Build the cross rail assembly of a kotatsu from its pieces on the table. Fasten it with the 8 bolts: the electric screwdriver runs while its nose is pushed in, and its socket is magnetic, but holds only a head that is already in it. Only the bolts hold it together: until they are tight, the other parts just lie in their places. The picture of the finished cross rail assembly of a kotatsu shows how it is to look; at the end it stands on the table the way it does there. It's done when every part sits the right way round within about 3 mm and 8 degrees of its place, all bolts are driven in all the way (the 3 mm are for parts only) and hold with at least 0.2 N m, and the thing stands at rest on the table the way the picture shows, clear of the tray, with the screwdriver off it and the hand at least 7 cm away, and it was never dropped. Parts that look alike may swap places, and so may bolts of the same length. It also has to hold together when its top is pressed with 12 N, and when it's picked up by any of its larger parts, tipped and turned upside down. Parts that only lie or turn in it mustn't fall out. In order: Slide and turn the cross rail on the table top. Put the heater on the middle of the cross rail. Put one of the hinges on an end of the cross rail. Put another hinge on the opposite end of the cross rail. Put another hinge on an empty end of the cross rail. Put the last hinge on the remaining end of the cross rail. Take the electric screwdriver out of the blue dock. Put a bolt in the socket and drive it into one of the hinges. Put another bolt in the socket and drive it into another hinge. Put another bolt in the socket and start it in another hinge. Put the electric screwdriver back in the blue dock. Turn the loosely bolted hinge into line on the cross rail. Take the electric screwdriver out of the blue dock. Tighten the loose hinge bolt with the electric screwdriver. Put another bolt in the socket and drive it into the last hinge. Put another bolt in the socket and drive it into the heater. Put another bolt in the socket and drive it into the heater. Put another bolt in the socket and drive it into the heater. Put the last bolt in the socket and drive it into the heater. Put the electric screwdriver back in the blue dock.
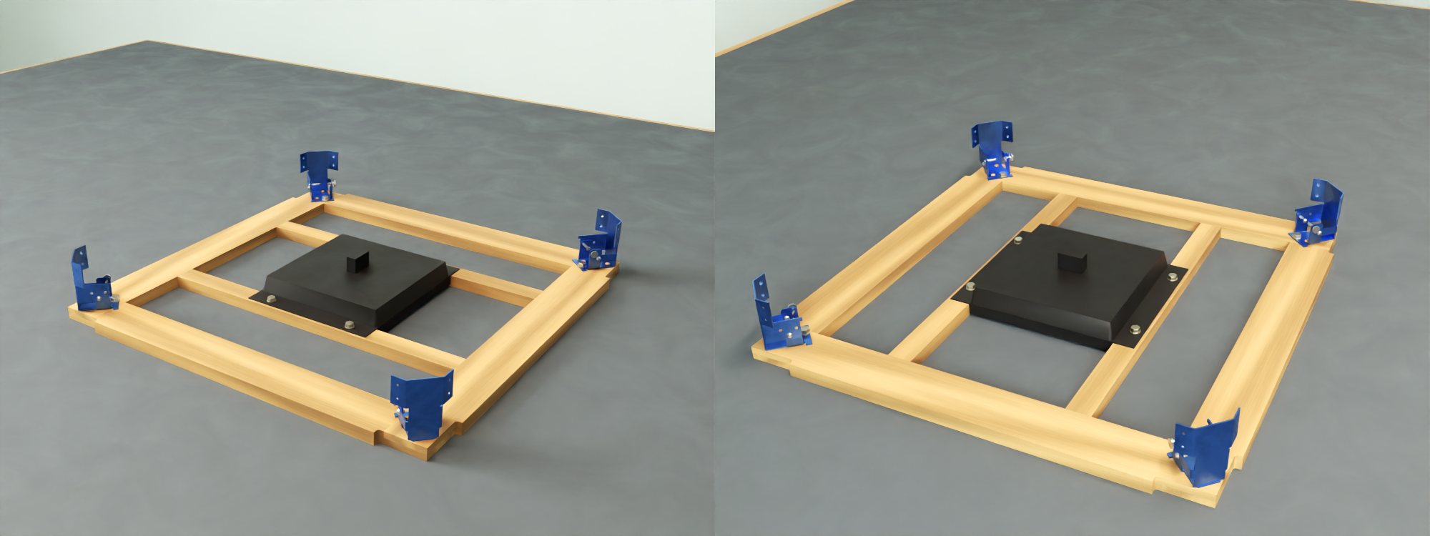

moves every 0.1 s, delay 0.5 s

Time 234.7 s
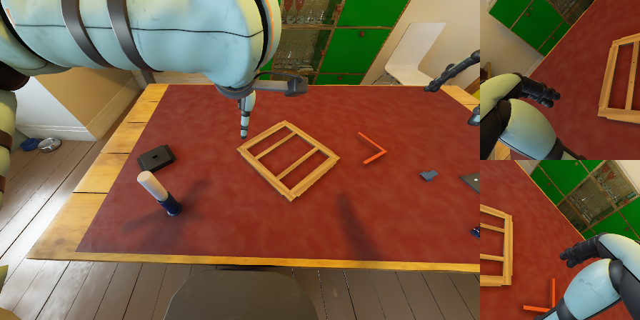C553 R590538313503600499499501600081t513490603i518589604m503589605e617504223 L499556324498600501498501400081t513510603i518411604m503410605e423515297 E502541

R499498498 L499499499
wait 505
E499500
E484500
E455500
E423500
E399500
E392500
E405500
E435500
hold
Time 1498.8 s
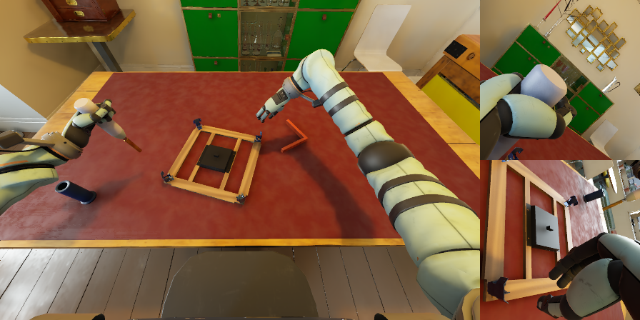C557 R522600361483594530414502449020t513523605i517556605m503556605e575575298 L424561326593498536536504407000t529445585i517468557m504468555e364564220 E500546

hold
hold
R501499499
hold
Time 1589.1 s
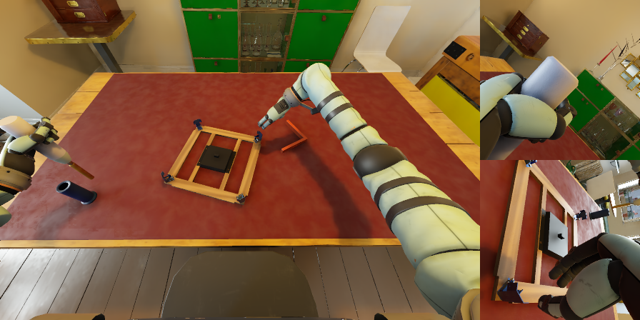C557 R523604362474591532421499438020t512523604i518556605m503556605e575576298 L403562314573502569569501427000t529446586i516471562m505473560e374581198 E500546

L550499508500516501500m500491483
L551497509500516501500i501493479
L552497509500515501500
L553499508500515501500
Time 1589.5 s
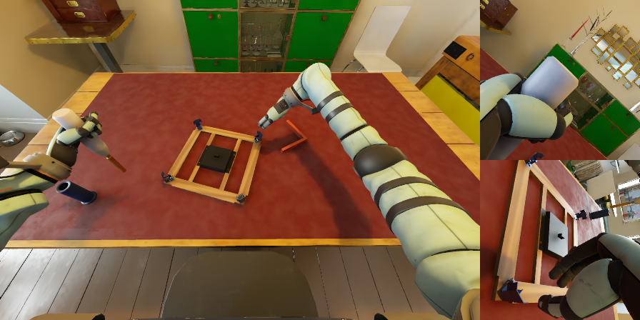C557 R523604362474591532421499438020t512523604i518556605m503556605e575576298 L426562318586501550550500414000t529446586i516471562m504473560e371583212 E500546

L553499507500515501500
L552499506500515502500
L552499507500516502500
L552498509500516501500t498490493m501490484
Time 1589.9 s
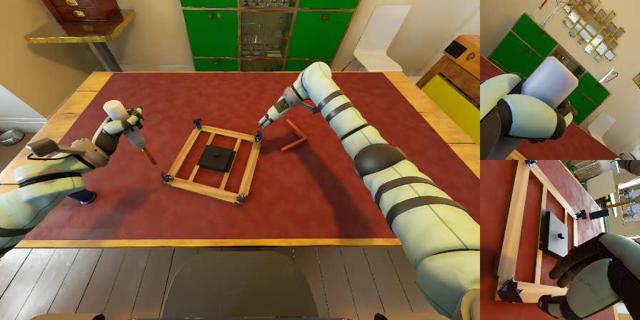C557 R523604361474591532421499438020t512523604i518556605m503556605e575576298 L449561322596501529529501404000t529446586i516471562m504473560e371584233 E500546

L551498510500515501500
L547497508500513502500
L539497506500511502500
L527497504500508501500t498490494i502493479
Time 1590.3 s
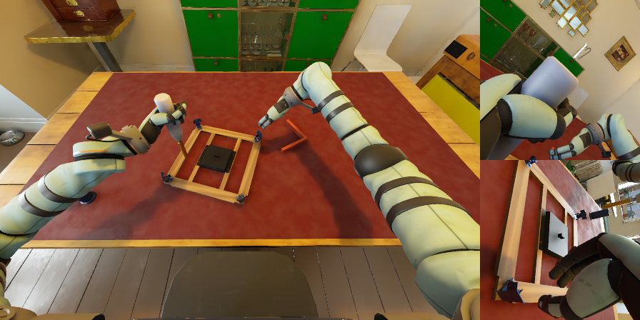C557 R523604361474591532421499438020t512523604i518556605m503556605e575576298 L473562325600501506506501400000t529446586i516471562m504473560e378584256 E500546

L515497501500504501500m500490485
L506498499
L502498499
L501498499501500501500
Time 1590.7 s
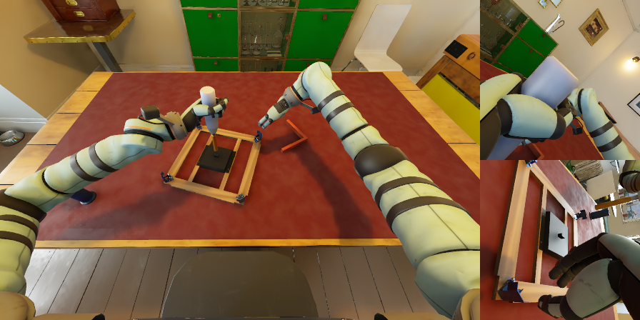C557 R523604361474591532421499438020t512523604i518556605m503556605e575576297 L495562329599501484484501401000t529446586i516471562m505473560e387576276 E500546

hold
hold
hold
hold
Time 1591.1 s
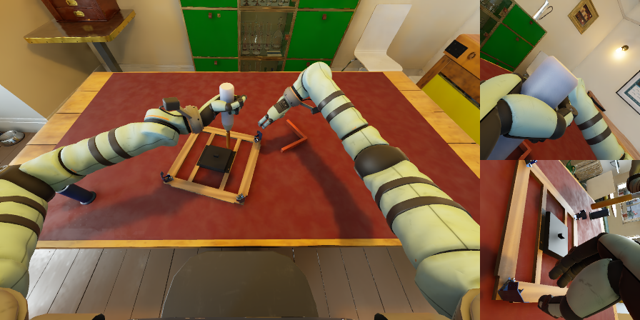C557 R523604361474591532421499438020t512523604i518556605m503556605e575576298 L500562330598501479479500402000t530446587i517471562m505473560e390573280 E500546

Lm499490486
hold
hold
Li501493479
Lm500490486
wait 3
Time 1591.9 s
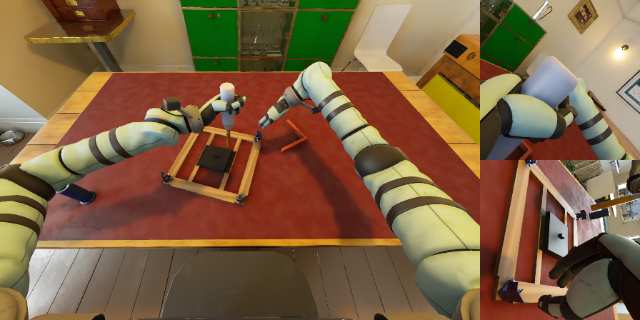C557 R523604361473591532421499438020t512523604i518556605m503556605e575576298 L500562330598501479479501402000t529446587i516471562m504473561e390573280 E500546

hold
Lt497490493
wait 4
Lm501490486
Lt498490494
hold
B500497500
Lm500490486 B499487500
B498474500
B498467500
B499471500
B499485500
hold
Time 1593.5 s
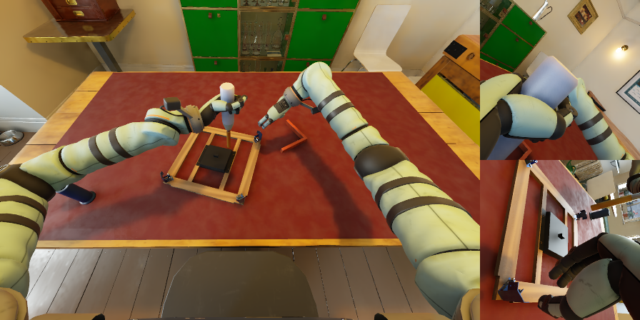C557 R524604361474591532421499438020t512523604i518556605m503556605e577576297 L501562330598501479479501402000t529446587i516471562m505473561e392573280 E500546

hold
hold
hold
hold
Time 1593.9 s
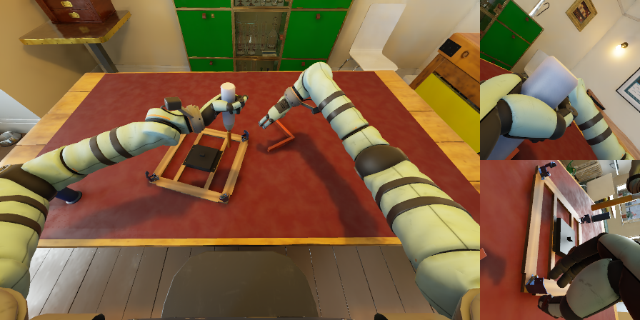C557 R522604361472591532421498438020t512523604i518556605m503556605e571576298 L500562330598503479479501402000t529446587i516471562m505473561e385573280 E500546

hold
Lt499490493m499490486
hold
hold
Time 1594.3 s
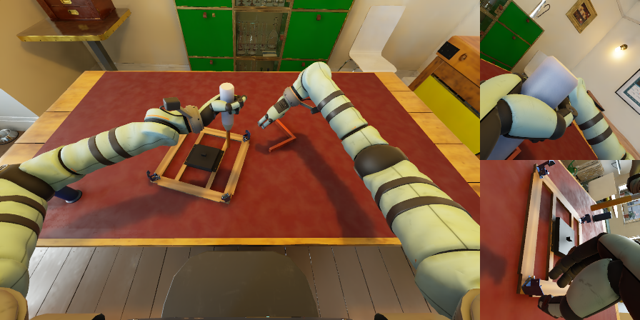C557 R524604361474591532421499438020t512523604i518556605m503556605e577576298 L501562330598501479479501402000t529446587i516471562m505473561e391573280 E500546

hold
Lt498490493
hold
hold
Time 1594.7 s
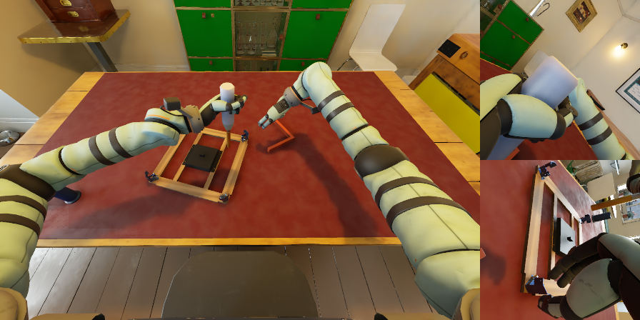C557 R523604361473591532421499438020t512523604i518556605m503556605e575576298 L500562330598501479479501402000t530446587i516471562m504473561e390573280 E500546

Lm500490487
Li502493479
hold
hold
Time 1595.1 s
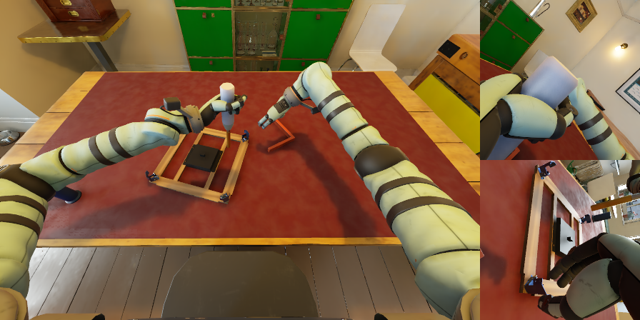C557 R523604361473591532421499438020t512523604i518556605m503556605e575576298 L500562330598501479479501402000t530446586i516471562m504473561e390573280 E500546

Lm501490486
hold
hold
hold
Lt498490494m500490486
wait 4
Lm499490486
hold
Lt499490493
hold
Li501492479
hold
hold
Lm500490486
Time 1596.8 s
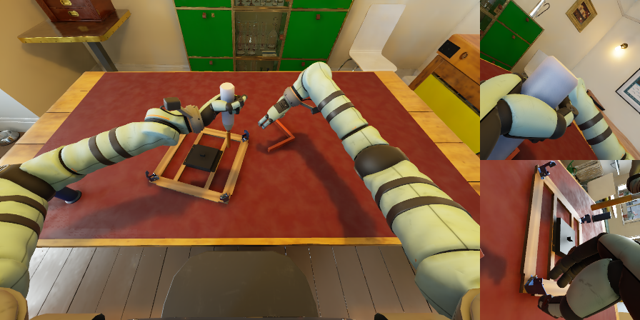C557 R523604361473591532421499438020t512523604i518556605m503556605e575576298 L500562330598501479479501402000t530446587i516471562m504472561e390573280 E500546

hold
hold
Lt498490494
hold
hold
hold
hold
Lt497490493
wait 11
Rt500497501i500504501m500497499 Lm501490486
Rt500487502i499515502m500488490 Lt499490494
Rt500476501i497524501m501480473
Rt501471499i496525499m502484463
Rt501476497i496520497m501494471 Lm500490486
Rm501499485
Rt500494498m500499495
Rm500499496 Lt498490493
hold
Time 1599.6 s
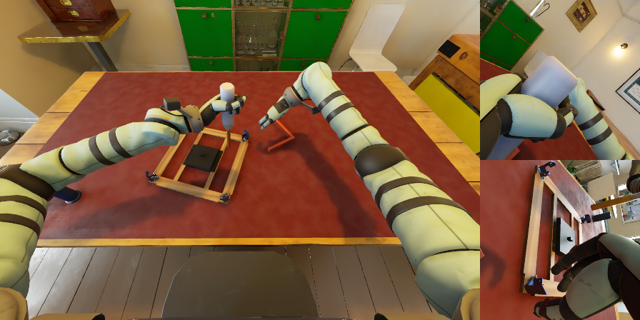C557 R523604361473591532421499438036t512508606i516573607m504540588e575576298 L500562330598501479479501402000t531446587i516471562m505472561e390573280 E500546

Lm499490486
hold
hold
hold
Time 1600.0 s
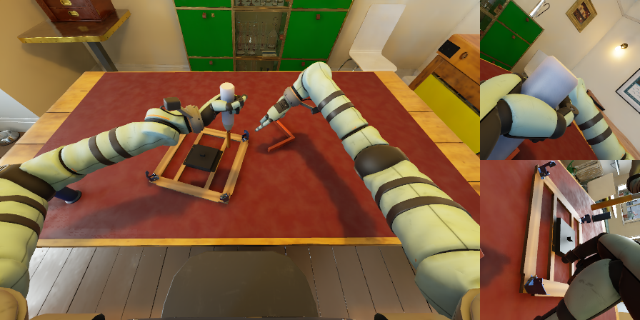C557 R523604361473591532421499438060t513490603i513588604m505536566e575576298 L500562330598501479479501402000t531446587i516471562m505472561e390573280 E500546

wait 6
Lt497490493
Lm500490485
hold
hold
hold
Lt498491494
hold
Lm501490486
hold
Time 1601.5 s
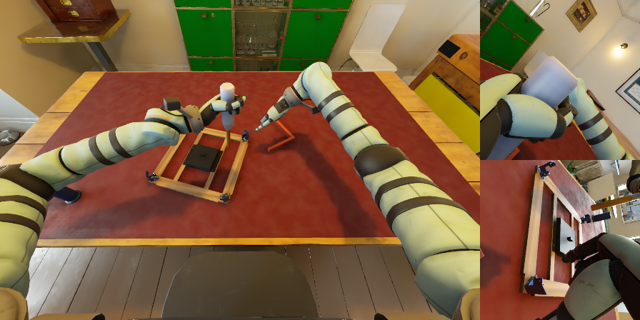C557 R523604361473591532421499438060t513490603i513588604m505536563e575576298 L500562330598501479479501402000t530446586i516471562m505473561e390573280 E500546

hold
Lm500490486
hold
hold
Lt499491494
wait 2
R501498498t500507502i500498501
R505498496500501500500t500510499i500493501 L502499502
R510499494500503500500t500514494i500489496 L503501507
R520500490499507501500t500513488i500488491 L506504516501500500500
R530501485498510502500t500511488i500488487 L508507525
R538501482498511502500t500511492i500490490 L511510532501500499500
R543502479498513502500t501511496i501490494 L513511537m499490486
R545503478498514502500t501509498i501490498 L511512539501499500500
